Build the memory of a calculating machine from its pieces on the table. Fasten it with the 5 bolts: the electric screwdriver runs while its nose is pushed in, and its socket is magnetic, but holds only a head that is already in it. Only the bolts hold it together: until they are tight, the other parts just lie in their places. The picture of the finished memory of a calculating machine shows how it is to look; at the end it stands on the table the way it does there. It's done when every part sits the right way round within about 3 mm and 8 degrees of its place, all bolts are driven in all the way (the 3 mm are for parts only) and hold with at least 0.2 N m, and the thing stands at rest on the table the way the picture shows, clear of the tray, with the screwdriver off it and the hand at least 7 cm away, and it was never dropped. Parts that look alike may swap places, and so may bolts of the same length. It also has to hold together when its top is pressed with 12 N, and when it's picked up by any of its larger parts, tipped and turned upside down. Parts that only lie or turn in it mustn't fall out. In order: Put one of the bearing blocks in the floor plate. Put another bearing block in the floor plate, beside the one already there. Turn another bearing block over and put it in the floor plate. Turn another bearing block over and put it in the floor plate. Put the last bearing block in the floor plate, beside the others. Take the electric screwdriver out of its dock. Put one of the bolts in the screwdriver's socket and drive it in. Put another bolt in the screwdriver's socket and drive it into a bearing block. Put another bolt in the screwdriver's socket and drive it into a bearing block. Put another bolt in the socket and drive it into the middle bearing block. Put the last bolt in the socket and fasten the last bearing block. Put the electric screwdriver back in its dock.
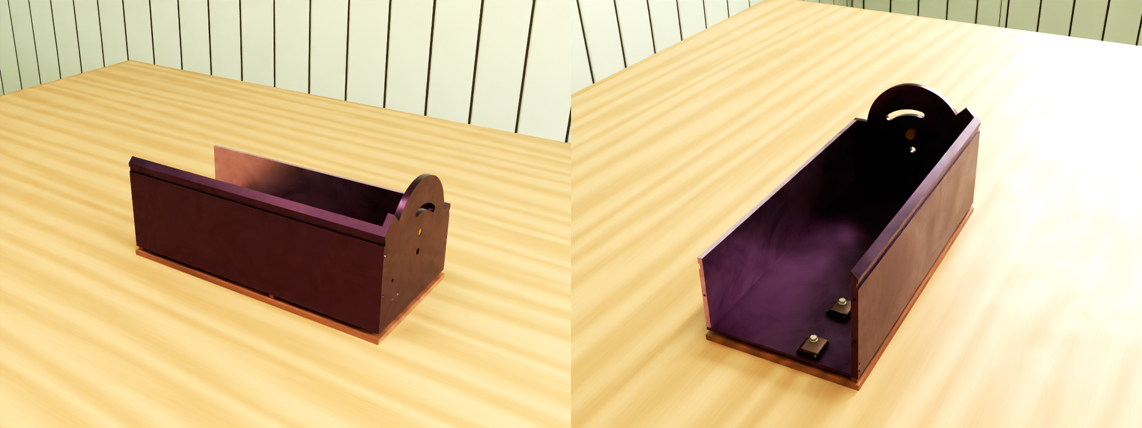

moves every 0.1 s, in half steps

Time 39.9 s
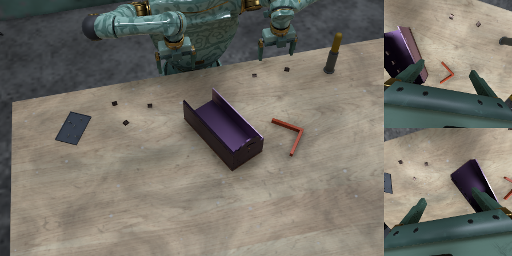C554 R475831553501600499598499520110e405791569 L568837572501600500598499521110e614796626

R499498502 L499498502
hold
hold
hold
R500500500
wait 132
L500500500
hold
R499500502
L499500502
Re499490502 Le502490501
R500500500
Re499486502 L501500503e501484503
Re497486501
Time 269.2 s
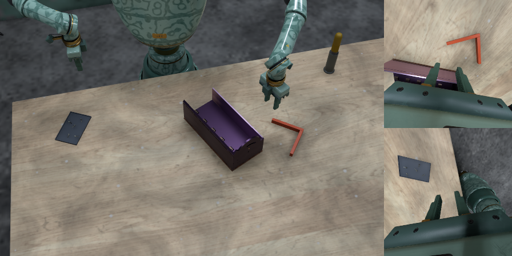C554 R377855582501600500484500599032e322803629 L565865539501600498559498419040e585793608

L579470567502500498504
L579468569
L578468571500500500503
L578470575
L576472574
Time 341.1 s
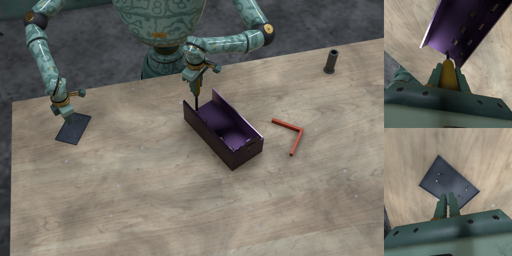C554 R363895543500600499557499418007e338818608 L491862556499600498442498419031e555822587

L500500498
L500500500
hold
L500500502
L502502502
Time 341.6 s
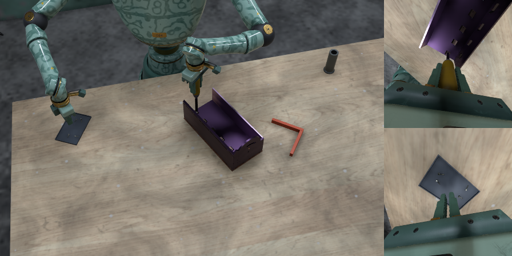C554 R363895543500600499557499418007e338818608 L491863555499600499442498419031e555823587

Le497510503
L500500500
hold
hold
hold
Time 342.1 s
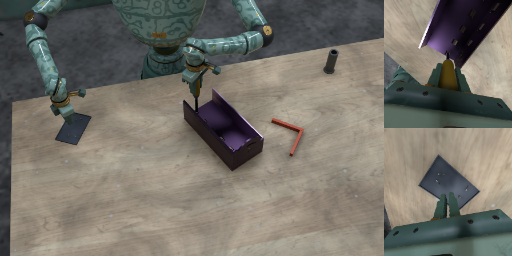C554 R363895543500600499557499418007e338818608 L491863555499600499442498419031e554824588

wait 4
L502502502
L502508502
L500510502
L500512502
hold
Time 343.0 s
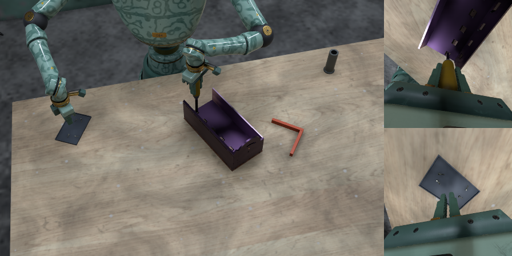C554 R363895543500600499557499418007e338818608 L491865556499600498442498419031e554825589

hold
hold
L500510502
hold
hold
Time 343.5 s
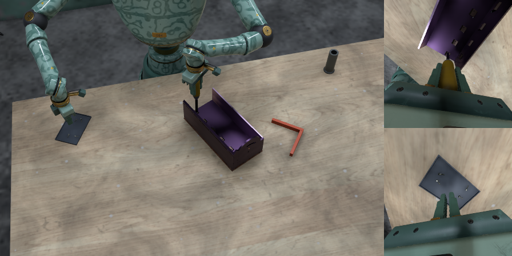C554 R363895543500600499557499418007e338818608 L491865556500600498442498419031e554826589

hold
L502508500
hold
L500510502
hold
